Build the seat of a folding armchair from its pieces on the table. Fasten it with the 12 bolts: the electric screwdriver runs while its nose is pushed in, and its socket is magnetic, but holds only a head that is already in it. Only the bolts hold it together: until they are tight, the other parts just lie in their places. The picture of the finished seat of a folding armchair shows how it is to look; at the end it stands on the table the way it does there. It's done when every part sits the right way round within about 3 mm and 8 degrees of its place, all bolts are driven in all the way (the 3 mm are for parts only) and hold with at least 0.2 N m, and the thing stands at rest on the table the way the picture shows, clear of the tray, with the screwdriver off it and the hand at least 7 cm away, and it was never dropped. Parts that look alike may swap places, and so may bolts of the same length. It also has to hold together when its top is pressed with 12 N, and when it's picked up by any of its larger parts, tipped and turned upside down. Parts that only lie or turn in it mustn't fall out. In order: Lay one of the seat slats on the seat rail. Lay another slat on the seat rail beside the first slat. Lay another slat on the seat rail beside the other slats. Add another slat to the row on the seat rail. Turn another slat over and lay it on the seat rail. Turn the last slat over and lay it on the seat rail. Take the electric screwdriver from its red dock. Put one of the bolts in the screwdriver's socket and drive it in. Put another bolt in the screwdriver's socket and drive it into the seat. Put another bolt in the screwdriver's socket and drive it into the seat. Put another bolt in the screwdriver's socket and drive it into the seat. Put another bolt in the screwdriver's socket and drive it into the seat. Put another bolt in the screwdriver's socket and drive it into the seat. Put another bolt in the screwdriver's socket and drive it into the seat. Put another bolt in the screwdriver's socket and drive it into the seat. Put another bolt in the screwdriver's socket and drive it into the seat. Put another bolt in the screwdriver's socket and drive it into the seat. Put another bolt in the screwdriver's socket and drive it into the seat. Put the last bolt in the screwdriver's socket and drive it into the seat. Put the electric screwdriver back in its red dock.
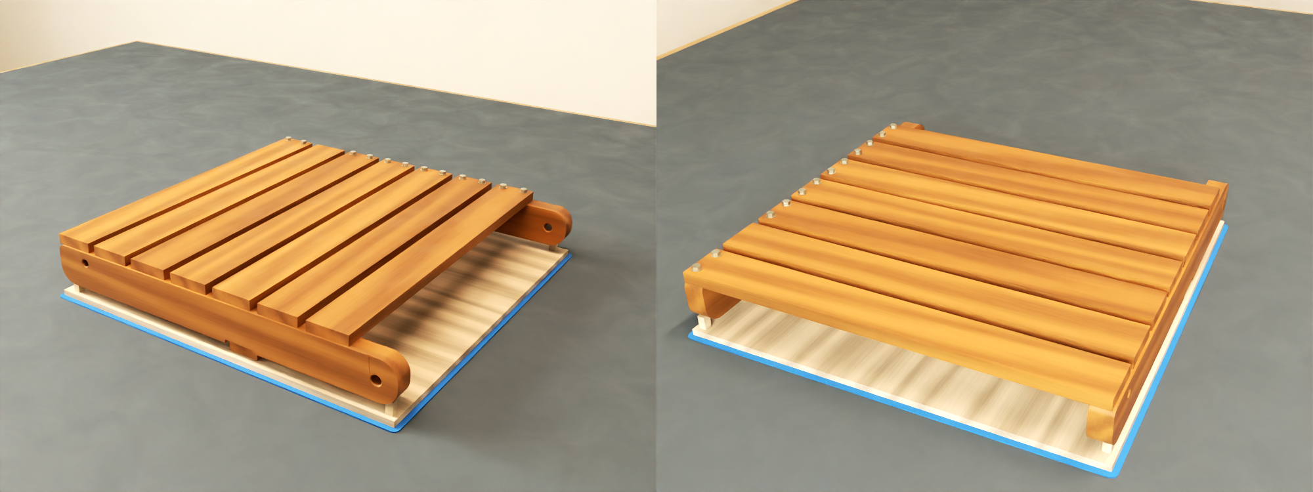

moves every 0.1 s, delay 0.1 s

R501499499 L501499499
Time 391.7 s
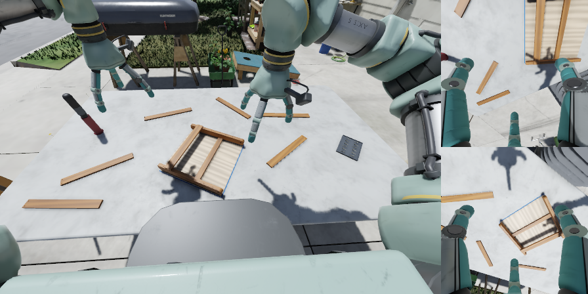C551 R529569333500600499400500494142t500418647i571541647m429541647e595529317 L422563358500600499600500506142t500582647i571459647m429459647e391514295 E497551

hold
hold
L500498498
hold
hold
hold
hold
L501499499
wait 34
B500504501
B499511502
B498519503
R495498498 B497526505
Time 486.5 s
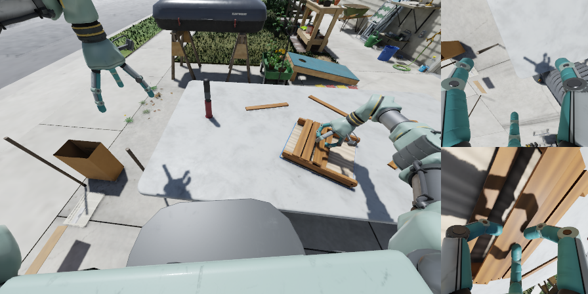C551 R620633370463593510421463549035t500470633i518515631m482515631e621568297 L422563358500600499600500506142t500582647i571459647m429459647e391514295 E497551

R497499500495504489500
R498500499496503490500
R499500499
R499500499
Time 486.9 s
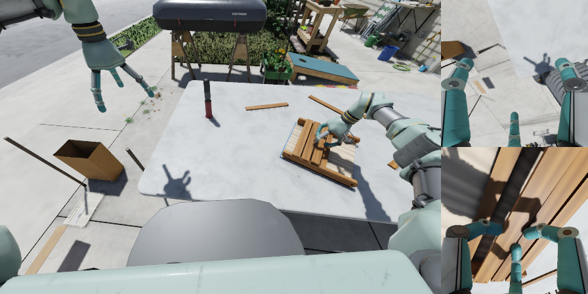C551 R620634371476597506419477554035t500470633i518515631m482515631e621567298 L422563358500600499600500506142t500582647i571459647m429459647e391514295 E497551

R498500499
R498501498
hold
R498500498
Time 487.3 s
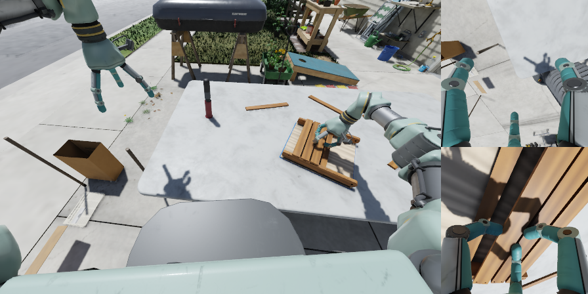C551 R620635371477597506419478555035t500471633i518515631m482515631e620567298 L422563358500600499600500506142t500582647i571459647m429459647e391514295 E497551

R498500498
R498501498
R499498498
hold
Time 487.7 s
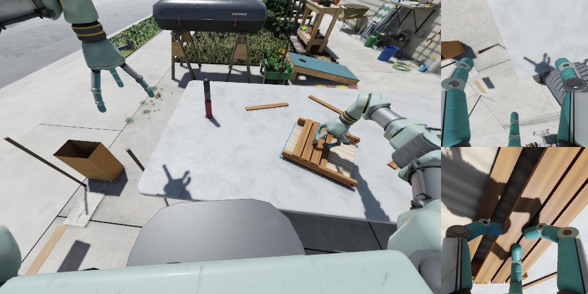C551 R620635371477597506419478554035t500471633i518515631m482515631e620567298 L422563358500600499600500506142t500582647i571459647m429459647e391514295 E497551

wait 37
Rt500506498i498496498m502496498
R498498499t500503499i499498499m501498499
Rt500499500i501500500m499500500
Rt500498500i502501500m498501500
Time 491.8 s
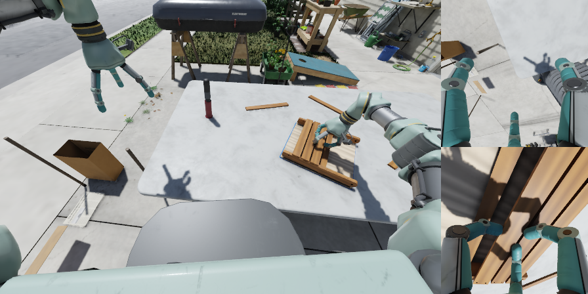C551 R620635371477597506419478555035t500471633i518515631m482515631e620567298 L422563358500600499600500506142t500582647i571459647m429459647e391514295 E497551

Rt500497500i503502500m497502500
Rt500496501i504502500m496502500
Rt500495503i508503504m492503504
R499498498t500497503i508502504m492501504
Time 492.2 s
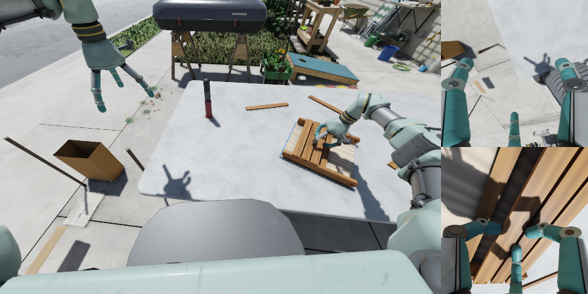C551 R620635371477597505419478554042t500467633i521516631m479517631e620567298 L422563358500600499600500506142t500582647i571459647m429459647e391514295 E497551

Rt500500501i506501503m491501505
Ri503500501m491501504
Rm491501504
Rt500501500i501499500m490502504
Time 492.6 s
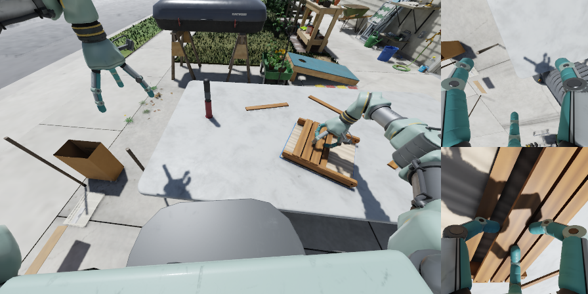C551 R620635371477597506419477554050t500465635i529518635m474516633e620567298 L422563358500600499600500506142t500582647i571459647m429459647e391514295 E497551

Rm490502504
Rm490503504
Rm490503505
Rm490503505
Rm490504505
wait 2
Rm490504504
R499502499m490505505
Rm489505505
hold
Rm489505505
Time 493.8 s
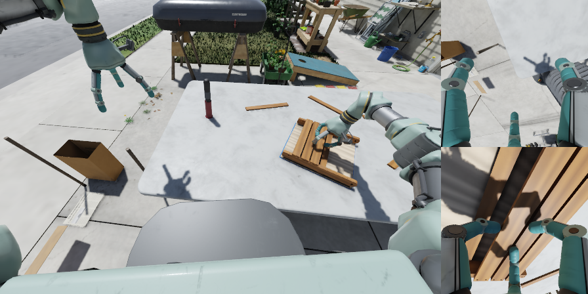C550 R620634371477597507419477554052t500466635i530517635m470516635e621567298 L422563358500600499600500506142t500582647i571459647m429459647e391514296 E497551

hold
Rm489506504
hold
hold
hold
Rm490506504
hold
Rm491506504
hold
Rm492505504
hold
hold
hold
Rm493505504
hold
hold
hold
hold
Rm494505504
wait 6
Rm494504504
Rt500499501i501501501m494504505
R498502498
R499502498
R499500497t500499501i501501501m492505505
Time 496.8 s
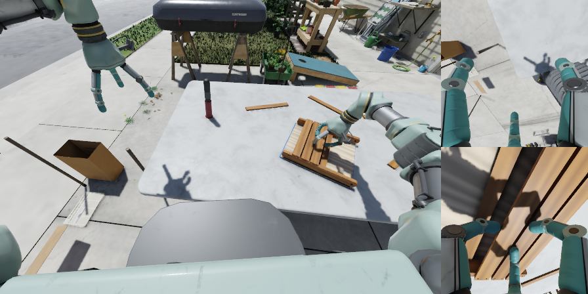C550 R620634371477597507419477555054t500465636i530517636m470517636e621567298 L422563358500600499600500506142t500582647i571459647m429459647e391514296 E497551

R499497497m492505505
R499495497i501500501
R499494498
R498489498m496503502
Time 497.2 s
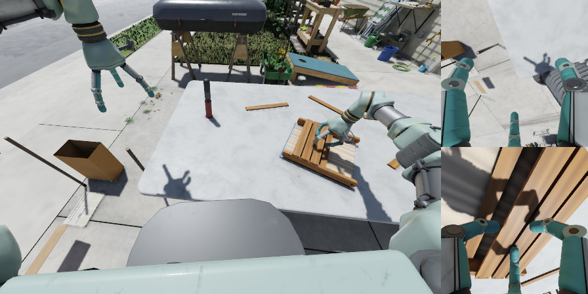C551 R620633371477597506419477554058t500464637i531518637m466519640e621566297 L422563358500600499600500506142t500582647i571459647m429459647e391514296 E497551

R497483498i501501501m497502501
R490482491499500497500t500499502i501501502m503498499
R479486480498500494500t500498502i501501502m504497498
R470492470497499491500t500498503i502501503m503498500
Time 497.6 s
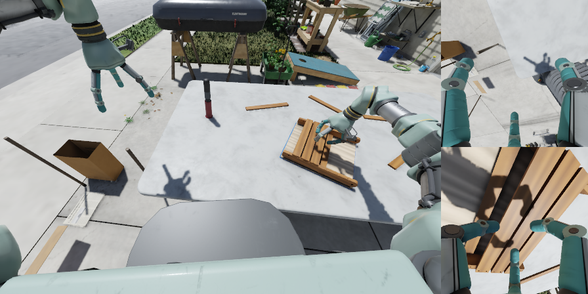C551 R620629370477597506419478555062t500464637i532518638m462522642e623564296 L422563358500600499600500506142t500582647i571459647m429459647e391514295 E497551

R466496464497499490500i501500502m502499500
R466497464497499490500t500498502i502501503m499500502
R468497465497499490500i500500501m500500501
R473496471497499492500t500498502i501501502m499501502
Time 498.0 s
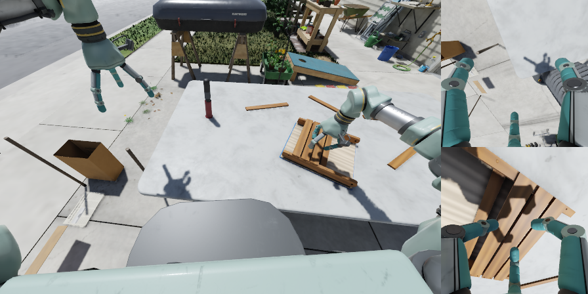C551 R608627358491600502417491554063t500461641i534520641m466520641e630562287 L422563358500600499600500506142t500582647i571459647m429459647e391514295 E497551

R480496478498500494500
R488496487499500497500t500499501
hold
R498499498499500500500
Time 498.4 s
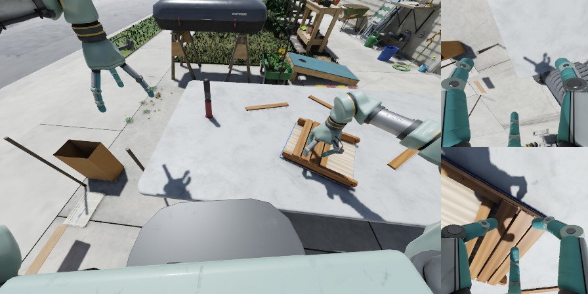C551 R600626349500600500416500554066t500459643i535521643m464521643e631561285 L422563358500600499600500506142t500582647i571459647m429459647e391514295 E497551

hold
R499499499
hold
hold
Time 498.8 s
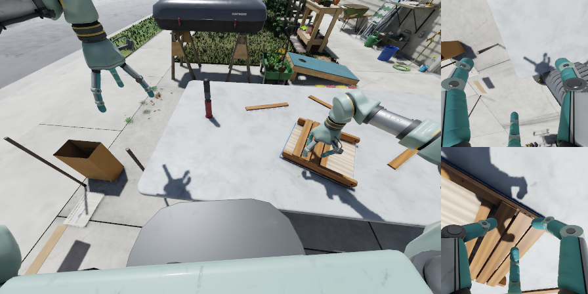C551 R600626349500600499416500554066t500459643i535521643m464521643e631561285 L422563358500600499600500506142t500582647i571459647m429459647e391514295 E497551

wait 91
R499495499
R499486500
R500477501
R500473500
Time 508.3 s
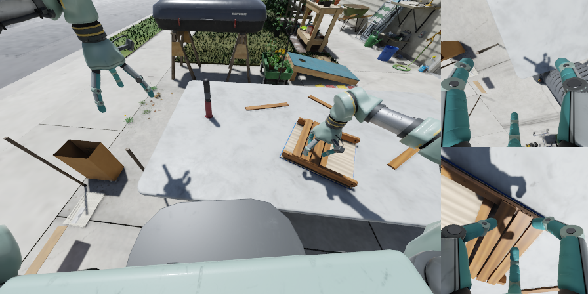C551 R600623349500600499416500554066t500459643i535521643m464521643e631560285 L422563358500600499600500506142t500582647i571459647m429459647e391514295 E497551

R500476499
R499485498
hold
hold
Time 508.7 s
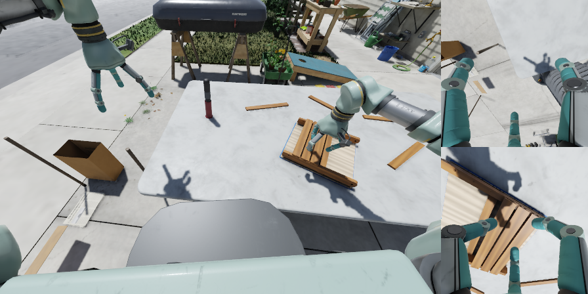C551 R600616349500600499416500554066t500459643i535521643m464521643e632557285 L422563358500600499600500506142t500582647i571459647m429459647e391514295 E497551

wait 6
B500498500
B499492500
B499485500
B498477500
